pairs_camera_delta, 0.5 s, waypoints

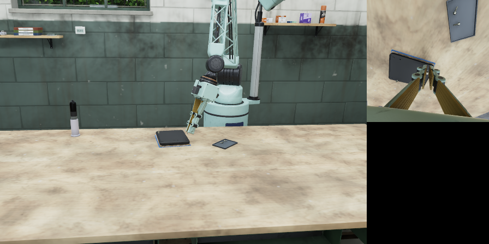R 38 33 1615, -34 94 9, 41 23 -88, 8. Base. Camera 580, 2 -96 -29

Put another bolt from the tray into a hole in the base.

position x=-4 y=+13 z=+4 rotation rx=-0.2 ry=+1.5 rz=+2.3 grip=-8 | base forward=+0 left=+1 turn_left=+0.0
